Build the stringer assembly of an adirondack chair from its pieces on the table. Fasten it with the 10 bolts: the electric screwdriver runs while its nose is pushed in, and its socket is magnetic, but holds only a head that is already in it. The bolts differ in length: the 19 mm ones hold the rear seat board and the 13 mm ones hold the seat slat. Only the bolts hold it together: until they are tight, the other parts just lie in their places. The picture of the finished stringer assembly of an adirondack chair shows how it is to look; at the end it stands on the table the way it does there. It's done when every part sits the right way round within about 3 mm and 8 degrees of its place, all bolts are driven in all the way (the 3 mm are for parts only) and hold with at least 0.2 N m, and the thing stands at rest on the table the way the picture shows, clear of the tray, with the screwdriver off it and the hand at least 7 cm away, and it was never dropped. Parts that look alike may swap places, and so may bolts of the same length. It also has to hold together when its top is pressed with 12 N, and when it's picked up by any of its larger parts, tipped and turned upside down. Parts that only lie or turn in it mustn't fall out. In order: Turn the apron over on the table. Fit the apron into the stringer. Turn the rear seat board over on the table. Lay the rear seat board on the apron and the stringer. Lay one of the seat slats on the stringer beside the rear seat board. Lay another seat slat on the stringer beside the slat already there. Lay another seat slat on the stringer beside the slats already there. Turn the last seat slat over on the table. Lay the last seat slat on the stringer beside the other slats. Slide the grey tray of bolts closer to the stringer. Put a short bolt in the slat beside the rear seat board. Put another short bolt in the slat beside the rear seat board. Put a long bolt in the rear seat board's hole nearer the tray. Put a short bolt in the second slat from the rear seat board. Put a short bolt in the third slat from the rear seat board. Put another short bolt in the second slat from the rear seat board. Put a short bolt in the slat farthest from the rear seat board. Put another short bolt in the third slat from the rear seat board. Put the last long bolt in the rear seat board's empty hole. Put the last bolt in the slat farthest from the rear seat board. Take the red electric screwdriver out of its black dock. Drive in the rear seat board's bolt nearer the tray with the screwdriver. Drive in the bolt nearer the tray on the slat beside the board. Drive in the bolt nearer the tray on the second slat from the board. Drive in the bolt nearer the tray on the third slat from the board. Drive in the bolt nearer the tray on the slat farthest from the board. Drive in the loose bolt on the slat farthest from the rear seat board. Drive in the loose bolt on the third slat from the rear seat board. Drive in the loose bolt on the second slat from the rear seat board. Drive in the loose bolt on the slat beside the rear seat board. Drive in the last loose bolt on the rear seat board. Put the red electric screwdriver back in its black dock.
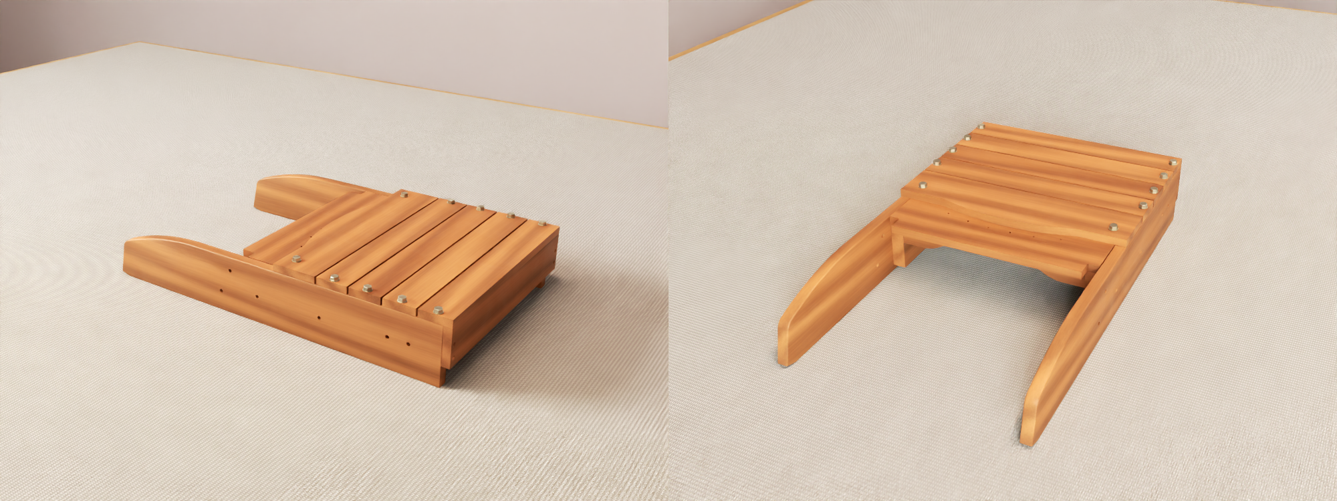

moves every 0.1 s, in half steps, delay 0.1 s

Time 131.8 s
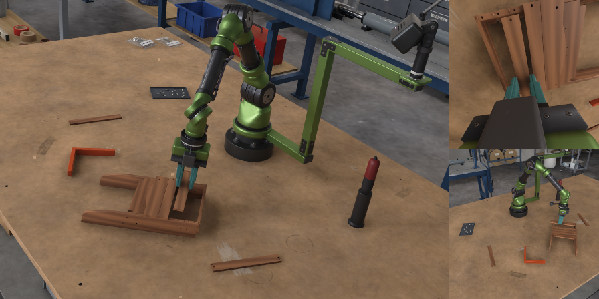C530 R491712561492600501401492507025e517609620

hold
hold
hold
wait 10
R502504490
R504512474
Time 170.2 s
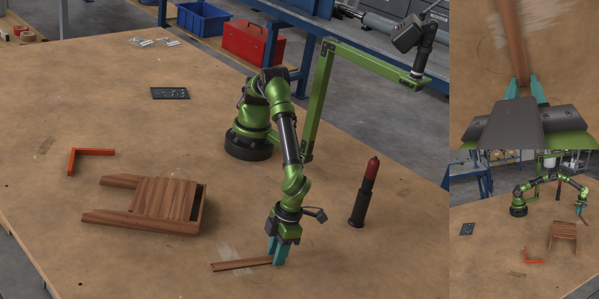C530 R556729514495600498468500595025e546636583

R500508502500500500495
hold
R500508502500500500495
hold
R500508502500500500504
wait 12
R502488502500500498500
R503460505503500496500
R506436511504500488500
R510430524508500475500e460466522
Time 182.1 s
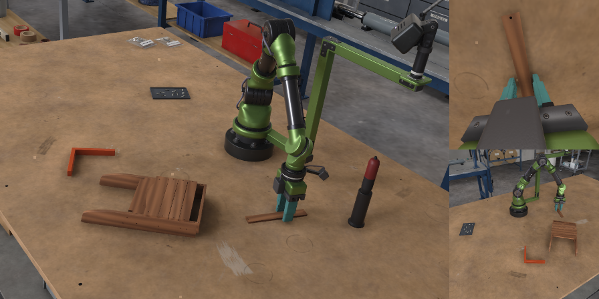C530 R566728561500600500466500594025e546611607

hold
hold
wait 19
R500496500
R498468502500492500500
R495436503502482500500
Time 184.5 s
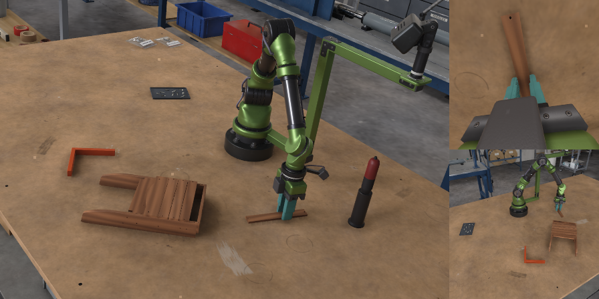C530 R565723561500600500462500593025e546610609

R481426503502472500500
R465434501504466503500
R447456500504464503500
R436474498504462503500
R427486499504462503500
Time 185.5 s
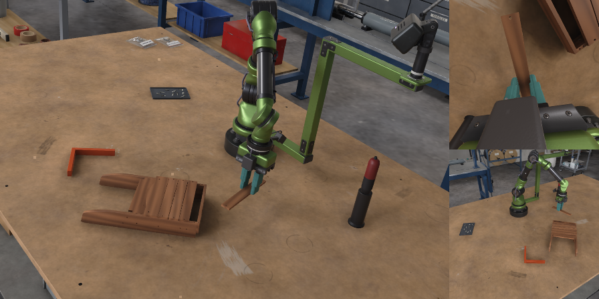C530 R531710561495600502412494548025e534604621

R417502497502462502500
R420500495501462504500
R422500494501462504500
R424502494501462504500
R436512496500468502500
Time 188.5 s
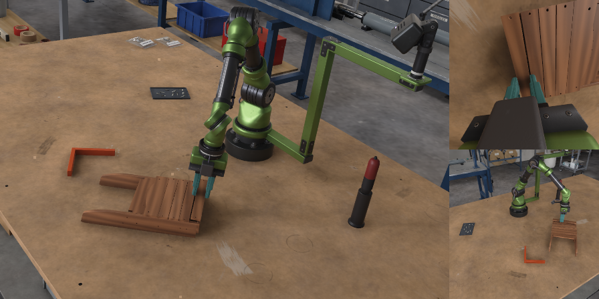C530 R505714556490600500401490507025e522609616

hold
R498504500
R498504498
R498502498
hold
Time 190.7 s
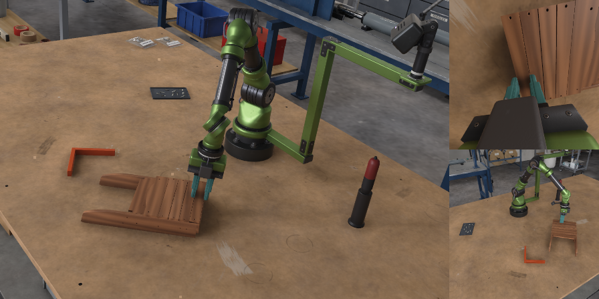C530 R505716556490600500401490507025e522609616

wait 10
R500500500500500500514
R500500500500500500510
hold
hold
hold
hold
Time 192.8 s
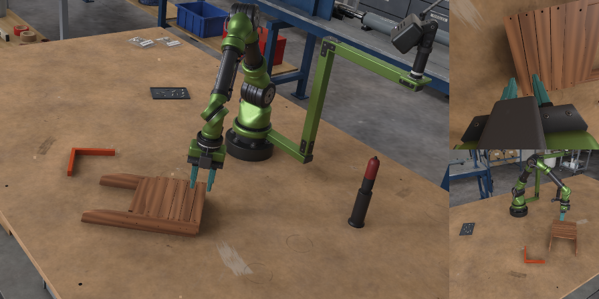C530 R504706559496600500400496507035e523606622

R501474508
hold
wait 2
R500500502
hold
R500500500
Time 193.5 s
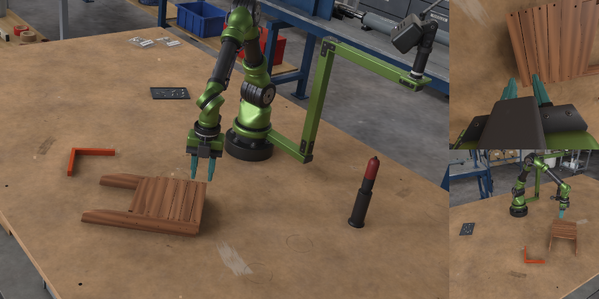C530 R505702560500600500400500507035e523605624

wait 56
R498500502
R485504508500502498500
R462510520501508496500
R435516536503516492500
R410520558504522488500e468508507
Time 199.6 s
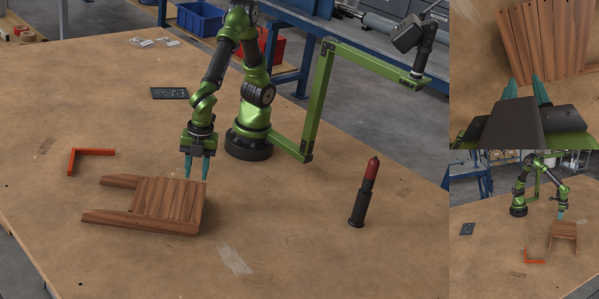C530 R494705566504600501401504515035e520606625

R388526579500528486500
R374530605499534484500e454512519
R367532633496540485500e451514525
R367532661492542487500e448514534
R373532688489546492500e446516546
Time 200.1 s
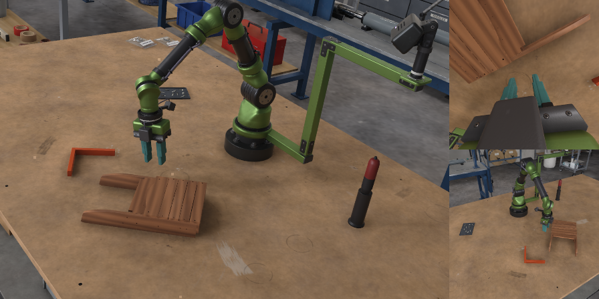C530 R460713602517598493414519548035e507609631

R389528713488548496500e449518555
R412524735488550502500e452518561
R438520749490550511500e459518568
R467514756494548515500e468518572
R498506755499544518500e474518573
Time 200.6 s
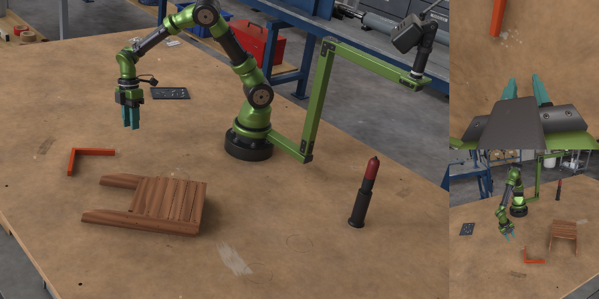C530 R443719667504597477443521579035e494614648

R526500745505540519500e483516570
R549496725509536520500e492514565
R563490699513532518500e497512558
R569488667516526515500e500510549
R564488630515520510500e502508539
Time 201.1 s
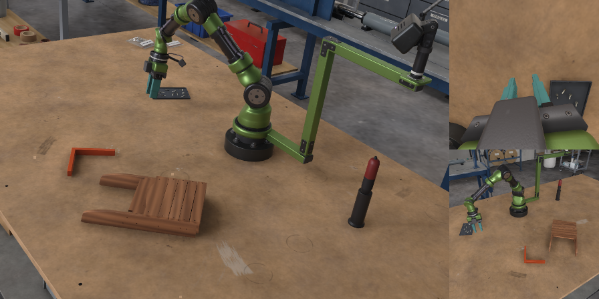C530 R458716722483598489467505594035e492618666

R554488594511514506500
R536492556508508503500e503504517
R516496525
R503500507502500500500
hold
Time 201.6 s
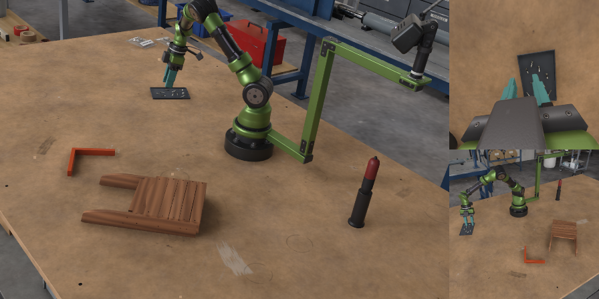C530 R465715733480598494472500596035e493619671

hold
R500500498
R500500498500500500535
hold
hold
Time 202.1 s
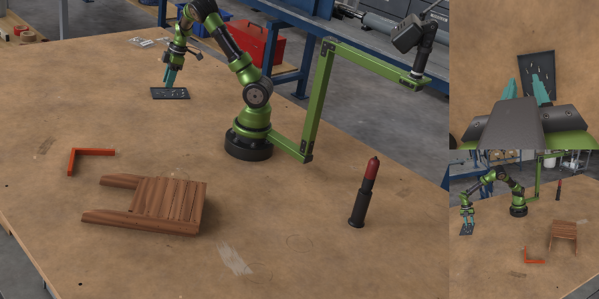C530 R465715732480598494472500596035e493619671

hold
hold
hold
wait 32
R500502500500500500460
R502510498500502500460
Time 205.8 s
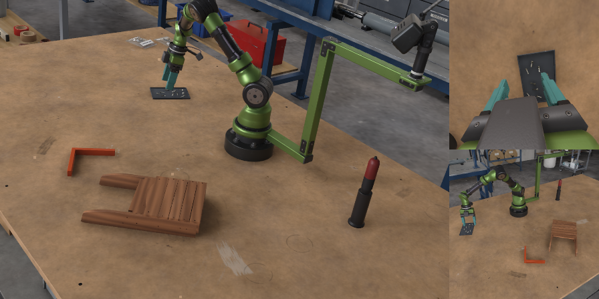C530 R465715732480598494472500596070e493619671

R505518495500504500460
R508522491
R508524491500502500500
R507524493500502500460e490508496
R507520495502502500469
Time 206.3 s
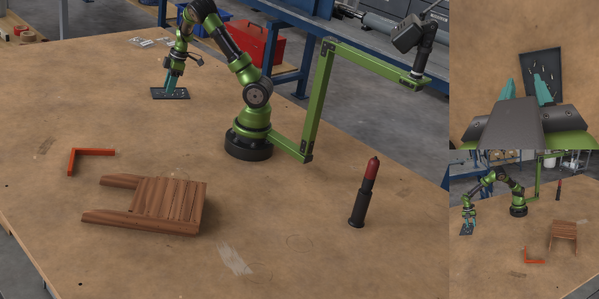C530 R466721730480598495475500597030e491621671

R505520497e485514494
R502520498
R500518498
R502518498
R502514500
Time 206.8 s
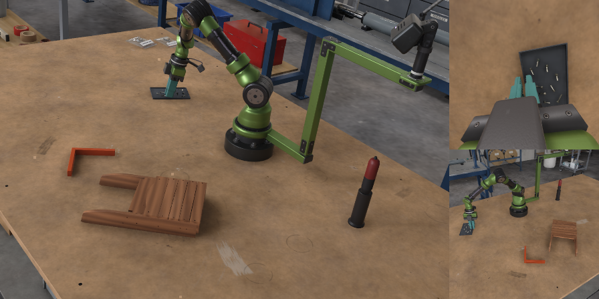C530 R467726730480598495475499597010e488623671

R500508500
R498504502
R498504502
R498504500
R498504498
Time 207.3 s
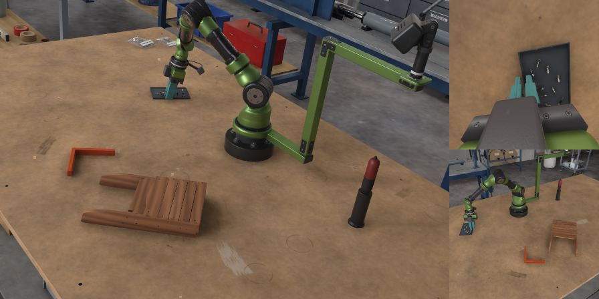C530 R467727730480598496475499597010e488624671

R498506498498500500490
hold
R498506498500500500500
hold
hold
hold
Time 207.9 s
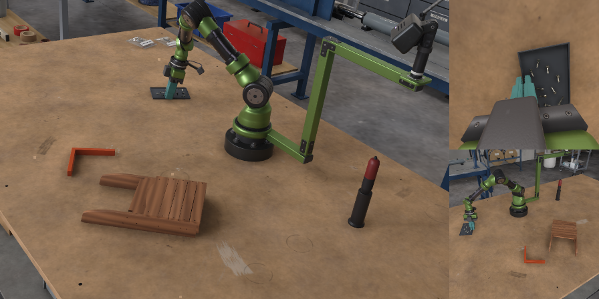C530 R467727730480598495475500597003e488624671

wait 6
R500504500
R500500500
R500498500
R500494500
R498492498500502500500
R497490491500504500500
R496492487500504500500
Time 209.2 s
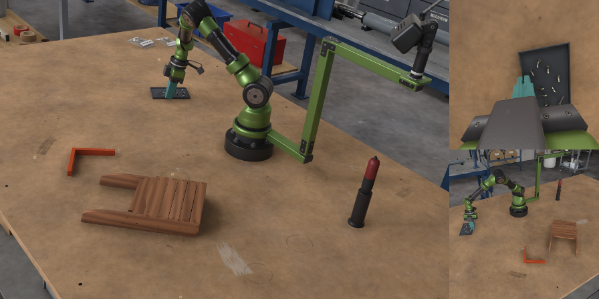C530 R467727729480598496477499597003e488624670

R495496483498506500500e497498481
R493498483498508500500
R493498483500508500500
R493498483500506502500
R491496480500506502500
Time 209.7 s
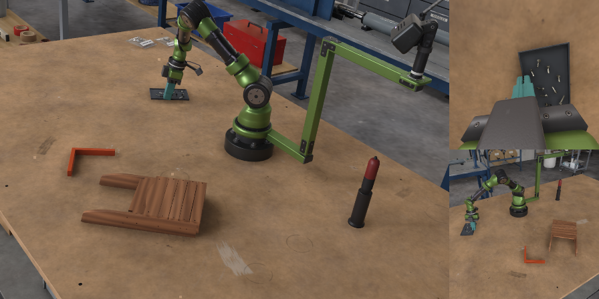C530 R465727725480598497483499599003e487623666

R491496478498508500500
R491496478498508500500
R493496481500506500500
R493496483500506502500
R493496483498508502500
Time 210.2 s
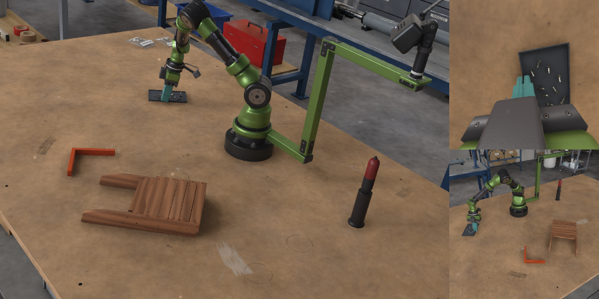C530 R463727721480598499490499599003e487622662

R493496483498508500500
R491496482500508500500
R491496482500506500500
R491496482498506500500
R493496483498506500500
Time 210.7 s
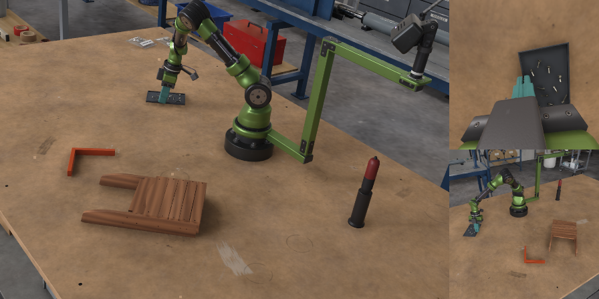C530 R461727717480598500496499600003e487622658

R491496482500508502500
R491496482500508500500
R488496484500508500500
R488498484498506500500
R489498482498506502500e497502479
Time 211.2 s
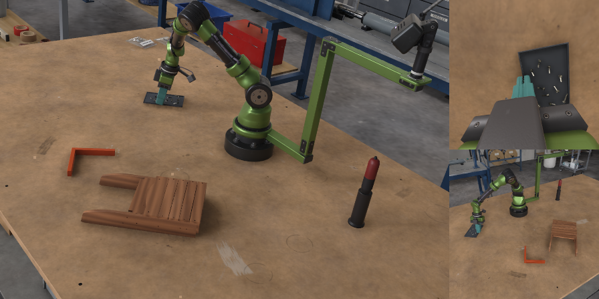C530 R459727713480598501503499600003e486622654

R489496482500506502500
R489496482500506500500
R487496482498508500500
R487496480498508500500
R487496480500508502500
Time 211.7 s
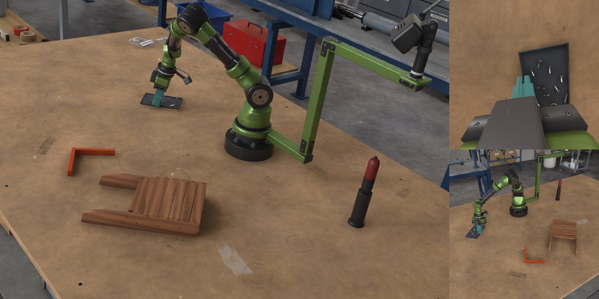C530 R456726709480598503510499599003e486623649

R489496482500506502500
R488496484498506502500
R488496484498508500500
R487496482500508500500
R487496482500506500500
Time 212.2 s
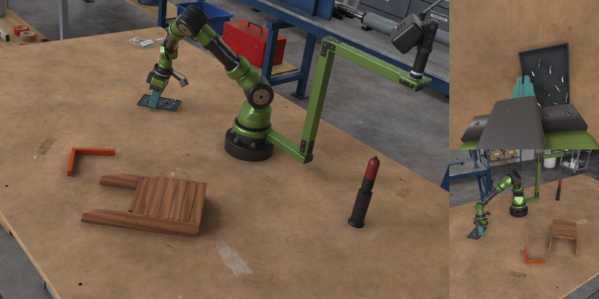C530 R453726705480598504517499598003e485623644

R486496484498506502500
R486496486498508502500
R487500490500508500500
R500500500500500500500
hold
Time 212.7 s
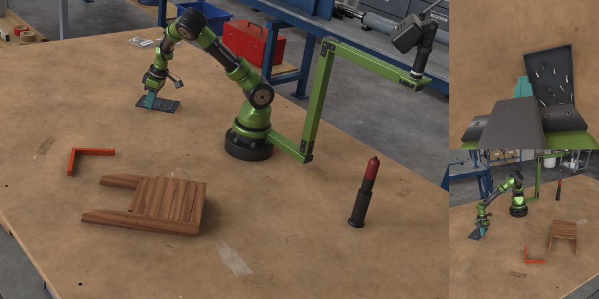C530 R450726702480598505522500597000e486623642

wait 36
R500500500500500500514
R500500500500500500512
hold
hold
hold
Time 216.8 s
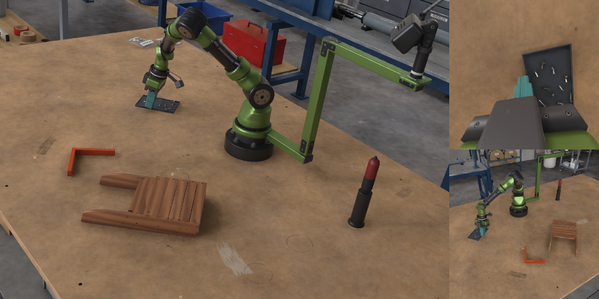C530 R451726703479598504521500598012e486623642

hold
hold
R502496500
R502492500
R500488500
R498484500500500500540
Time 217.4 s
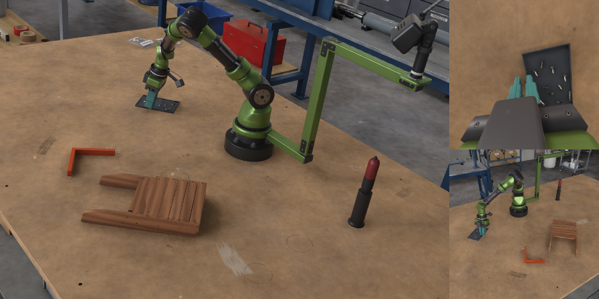C530 R452724703479598504521500598012e487622642

R499466506500498500540
R502448512500496500540
R501458518500496500540
R498482524500498500536
R499496520500498498500
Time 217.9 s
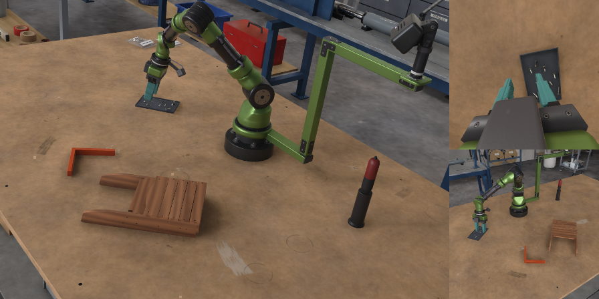C530 R452715707479598504519500598062e490619644

hold
hold
hold
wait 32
R500502500500500502460
R501508496500500500460
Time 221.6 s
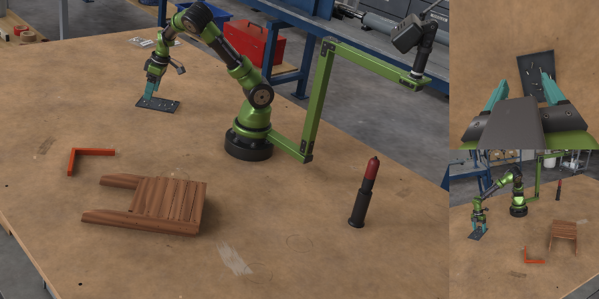C530 R452716708479598504518500598070e489619644

R506518491500500500460
R508526487
R506528487500500500460
R506528491500500500462e489512494
R503526494
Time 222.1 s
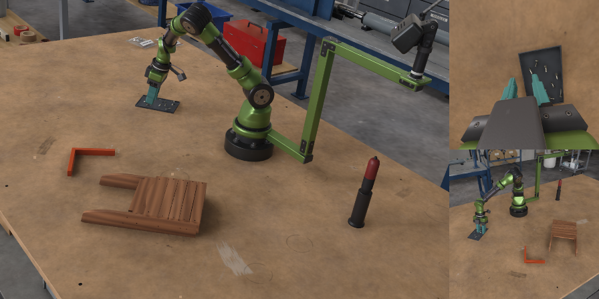C530 R453722705479598504518500598028e488621644

R503524496
R500522498
R500516500
R500510500
R500506500
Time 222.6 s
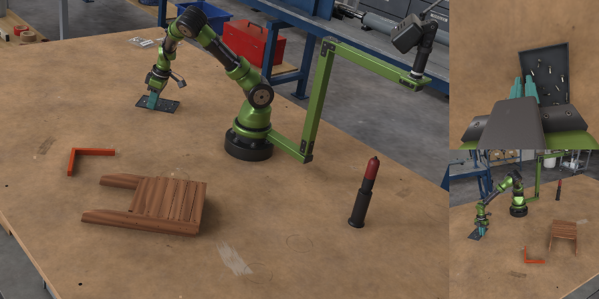C530 R453727705479598504518500598010e486623644

R500504500
R500504500
R500504498
R500504498500500500490
hold
hold
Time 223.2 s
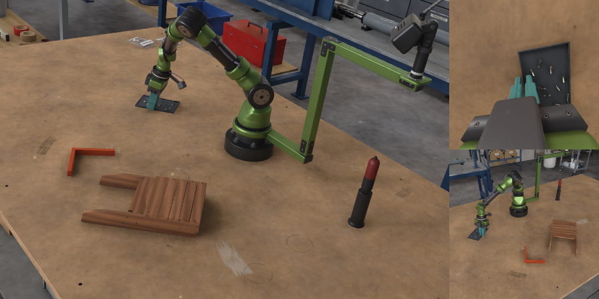C530 R453727705479598504518499598006e485623645

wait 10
R500502500
R500498500
R500496500
R500494498
R499492496500502500500
R494492489
R490494484500504500500
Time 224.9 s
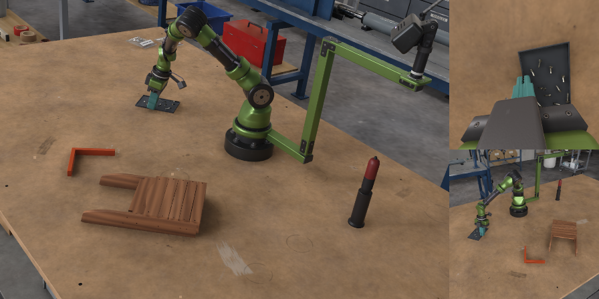C530 R453727704479598505519499598003e486623644

R489496482498506500500
R486496484498506500500
R486496484500506500500
R486496484500506502500
R486496484500506502500
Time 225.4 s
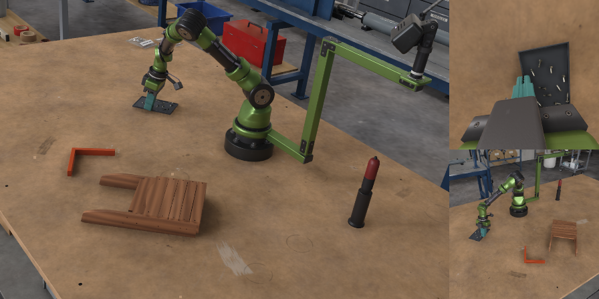C530 R450727700480598506524499597003e486624639

R486496484498506502500
R486496484498506500500
R486496486500506500500
R484496485500506502500
R484496487500508502500
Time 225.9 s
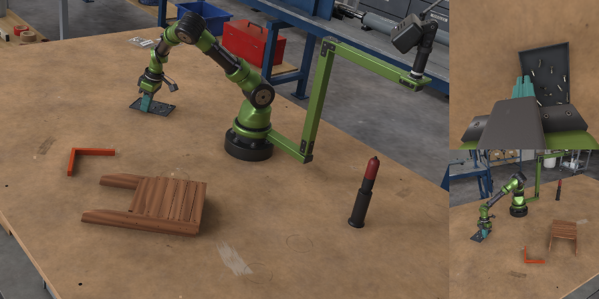C530 R447727697481598507530499595003e485625636

R484496487498508502500
R482498487500508502500
R482498485500508500500
R482496487500506500500
R482496489498508502500e496512485
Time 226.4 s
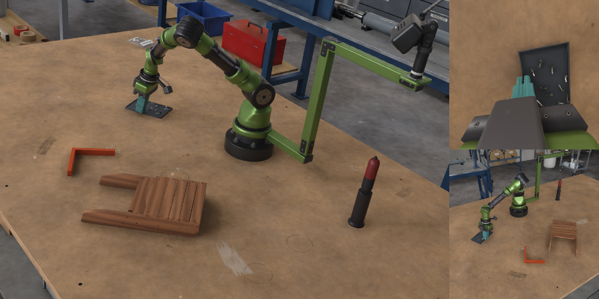C530 R443727694481598509537499593003e484627632

R481496491498508502500
R481496491500508502500
R481496491500508502500
R481496491500508500500
R479496491500508500500
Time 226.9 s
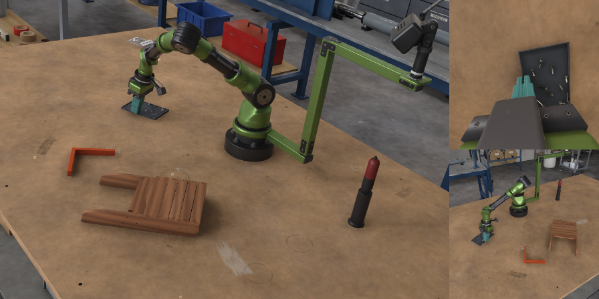C530 R439727692482598510545499589003e483631629

R479496491500508502500
R479494491500508502500
R479494491498508502500
R479494493498508502500
R479494493500508502500
